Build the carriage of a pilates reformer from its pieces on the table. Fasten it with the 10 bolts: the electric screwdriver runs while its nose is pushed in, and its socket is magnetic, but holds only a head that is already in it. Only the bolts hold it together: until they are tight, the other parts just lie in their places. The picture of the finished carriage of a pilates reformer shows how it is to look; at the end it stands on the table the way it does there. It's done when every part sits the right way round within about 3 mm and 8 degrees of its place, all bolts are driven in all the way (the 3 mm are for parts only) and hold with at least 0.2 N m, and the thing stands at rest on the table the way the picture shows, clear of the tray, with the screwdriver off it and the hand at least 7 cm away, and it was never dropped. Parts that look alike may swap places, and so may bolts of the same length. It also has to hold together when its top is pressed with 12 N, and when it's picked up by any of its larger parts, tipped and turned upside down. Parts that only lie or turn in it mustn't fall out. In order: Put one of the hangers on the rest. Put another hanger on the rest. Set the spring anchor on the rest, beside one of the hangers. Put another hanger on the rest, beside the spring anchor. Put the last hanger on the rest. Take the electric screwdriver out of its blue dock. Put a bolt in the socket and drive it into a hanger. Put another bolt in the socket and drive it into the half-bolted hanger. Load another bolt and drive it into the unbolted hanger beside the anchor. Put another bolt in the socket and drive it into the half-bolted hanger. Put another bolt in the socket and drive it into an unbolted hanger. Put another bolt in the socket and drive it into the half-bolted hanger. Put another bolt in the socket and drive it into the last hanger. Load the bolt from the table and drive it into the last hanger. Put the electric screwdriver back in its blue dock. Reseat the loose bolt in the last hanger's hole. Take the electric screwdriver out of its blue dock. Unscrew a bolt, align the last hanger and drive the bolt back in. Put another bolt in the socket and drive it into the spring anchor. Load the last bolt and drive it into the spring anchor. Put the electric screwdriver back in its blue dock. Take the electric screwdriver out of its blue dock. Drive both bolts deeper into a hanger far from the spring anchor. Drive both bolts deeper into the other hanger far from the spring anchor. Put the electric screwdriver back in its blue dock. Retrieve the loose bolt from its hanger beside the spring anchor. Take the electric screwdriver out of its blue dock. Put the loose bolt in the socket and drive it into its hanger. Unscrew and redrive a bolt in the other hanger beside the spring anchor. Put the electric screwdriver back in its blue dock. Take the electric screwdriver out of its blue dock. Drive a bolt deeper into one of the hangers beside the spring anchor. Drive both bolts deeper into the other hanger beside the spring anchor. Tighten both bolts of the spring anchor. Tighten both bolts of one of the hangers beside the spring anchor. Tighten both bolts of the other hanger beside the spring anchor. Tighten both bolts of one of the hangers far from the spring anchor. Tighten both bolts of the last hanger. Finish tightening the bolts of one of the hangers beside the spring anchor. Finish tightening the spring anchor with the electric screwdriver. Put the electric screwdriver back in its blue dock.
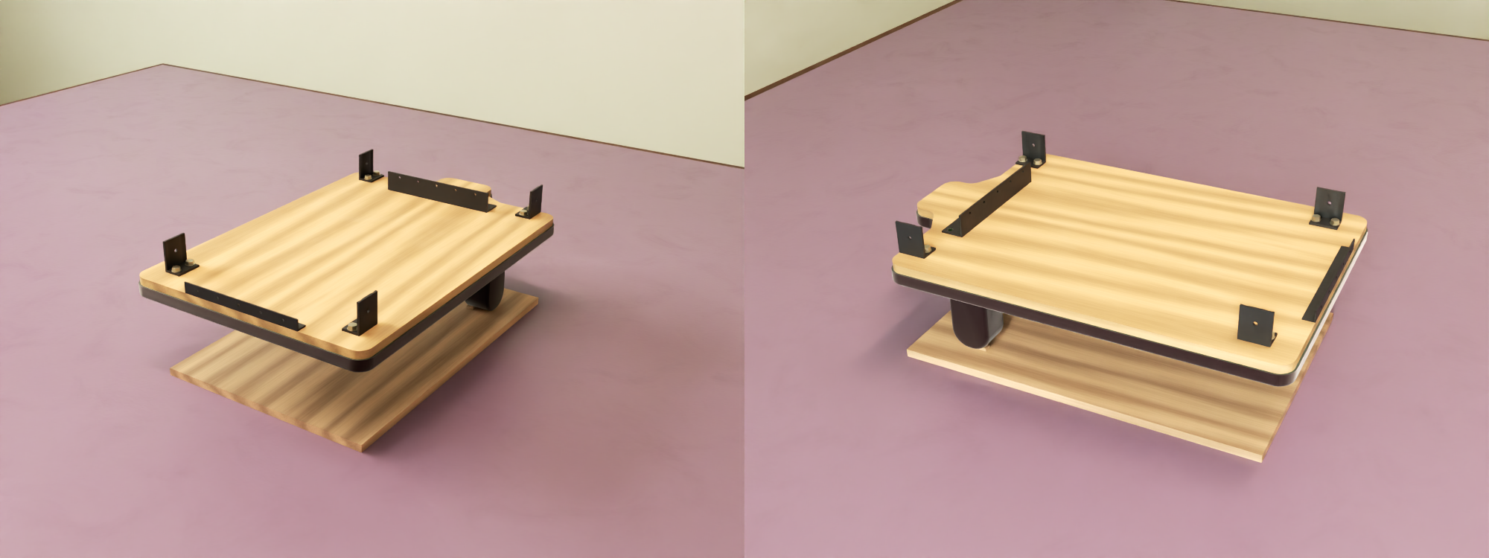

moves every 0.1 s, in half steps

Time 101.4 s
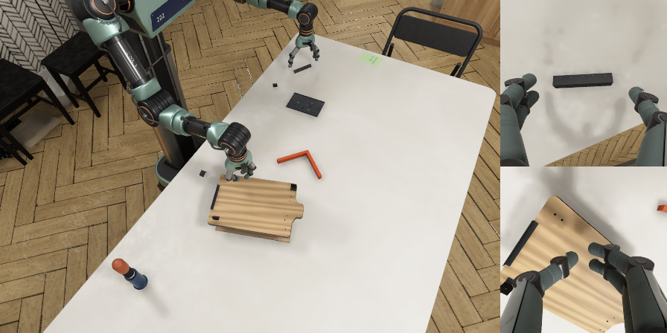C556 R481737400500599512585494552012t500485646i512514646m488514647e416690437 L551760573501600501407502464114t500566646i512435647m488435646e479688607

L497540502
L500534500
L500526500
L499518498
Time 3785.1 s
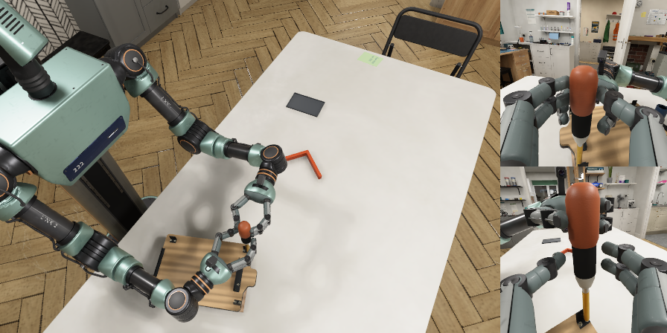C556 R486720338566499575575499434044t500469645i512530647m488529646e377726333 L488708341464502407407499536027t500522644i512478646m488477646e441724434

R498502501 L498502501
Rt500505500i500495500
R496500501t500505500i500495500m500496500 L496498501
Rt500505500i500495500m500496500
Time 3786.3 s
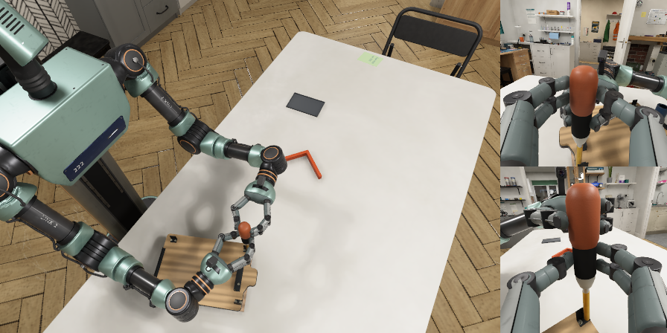C556 R486721339566499575575499434023t500481645i512521646m488521646e377726333 L488709341465502407407499535028t500522644i512478646m488478646e441724434

hold
hold
hold
hold
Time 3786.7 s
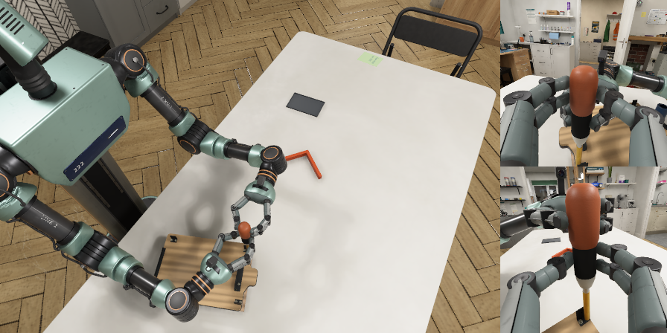C556 R486721339567499575575499433023t500481645i512521646m488521646e377726333 L488709341465502407406499535028t500522644i512478646m488477646e441724434

hold
hold
hold
hold
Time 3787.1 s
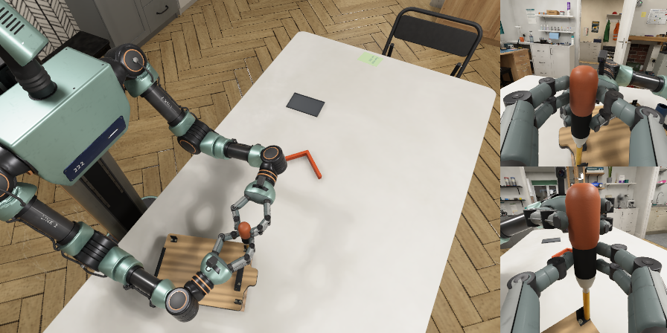C556 R486721339567499575575499433023t500481645i512521646m488521646e377726333 L488709341465502407406499535028t500522644i512478646m488477646e441724434

hold
hold
hold
hold
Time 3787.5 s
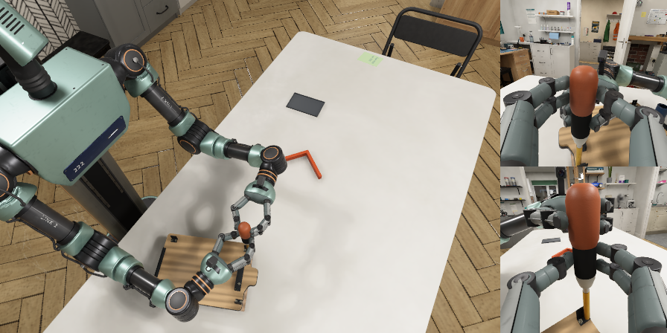C556 R486721339567499575575499433023t500481645i512521646m488521646e377726333 L488709341465502407406499535028t500522644i512478646m488477646e441724434

L497496502500502500500
hold
hold
hold
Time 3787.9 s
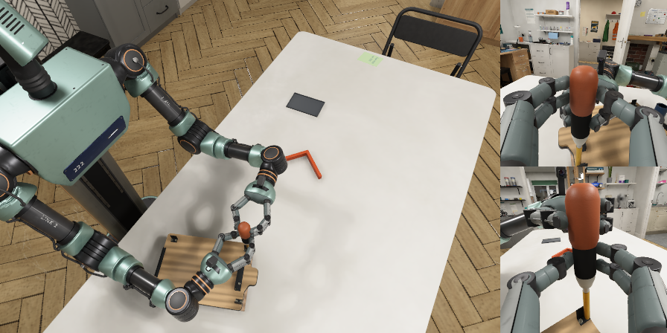C556 R486721339567499575575499433023t500481645i512521646m488521646e377726333 L488709341464502407407500536028t500522644i512478646m488477646e441724434

hold
hold
hold
hold
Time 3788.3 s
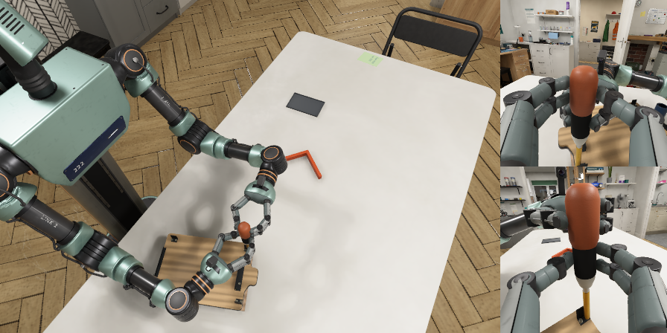C556 R486721339567499575575499433023t500481645i512521646m488521646e377726333 L488709341464502407407500536028t500522644i512478646m488477646e441724434

R497498500500500500500
hold
hold
hold
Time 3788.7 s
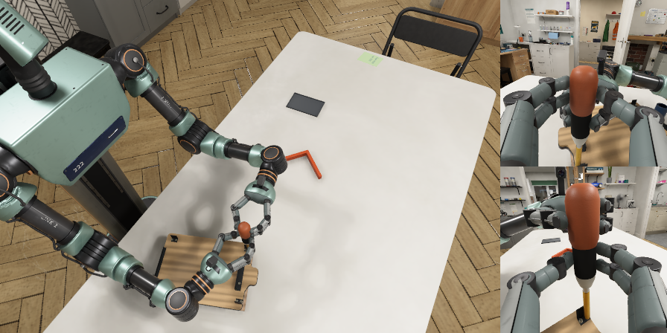C556 R486721339567499575575499433023t500481645i512521646m488521646e377726333 L488709341464502407407500536028t500522644i512478646m488477646e441724434

hold
hold
hold
hold
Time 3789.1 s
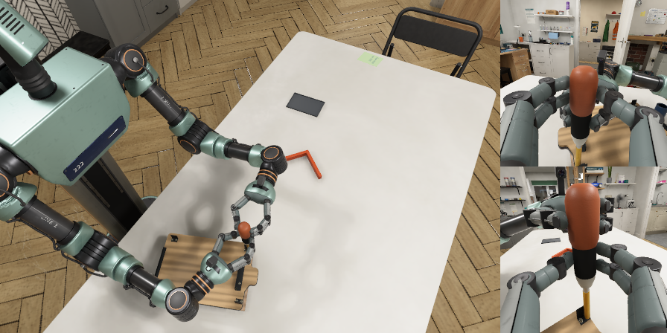C556 R486721339567499575575499433023t500481645i512521646m488521646e377726333 L488709341464502407407500536028t500522644i512478646m488477646e441724434

hold
hold
hold
hold
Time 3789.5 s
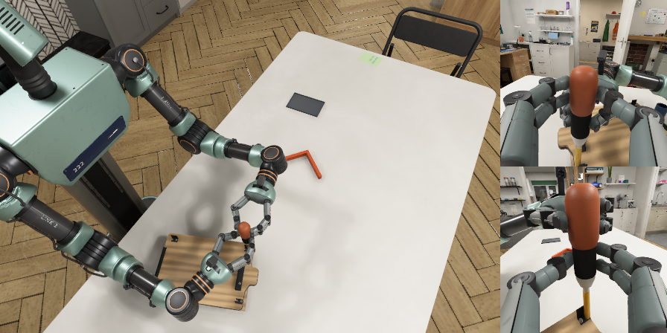C556 R486721339567499575575499433023t500481645i512521646m488521646e377726333 L488709341464502407407500536028t500522644i512478646m488477646e441724434

hold
hold
hold
hold
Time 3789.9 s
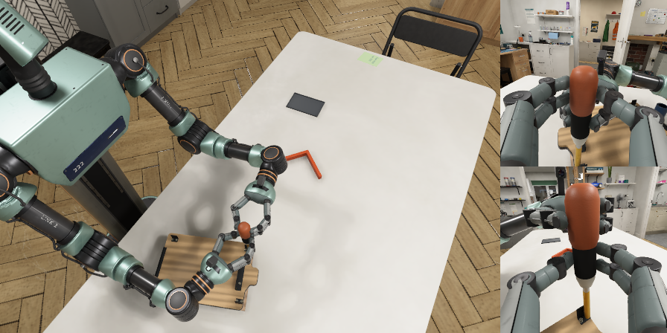C556 R486721339567499575575499433023t500481645i512521646m488521646e377726333 L488709341464502407407500536028t500522644i512478646m488477646e441724434

hold
hold
hold
hold
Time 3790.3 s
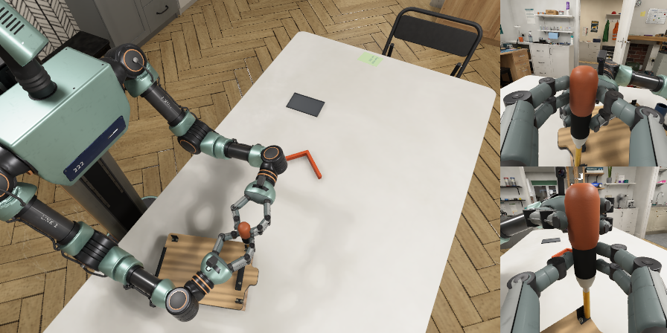C556 R486721339567499575575499433023t500481645i512521646m488521646e377726333 L488709341464502407407500536028t500522644i512478646m488477646e441724434

hold
hold
hold
hold
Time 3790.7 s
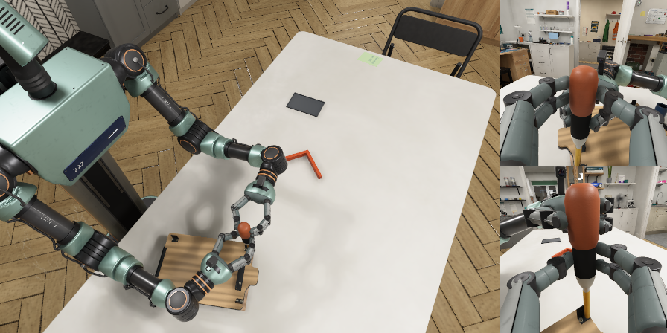C556 R486721339567499575575499433023t500481645i512521646m488521646e377726333 L488709341464502407407500536028t500522644i512478646m488477646e441724434

hold
hold
hold
hold
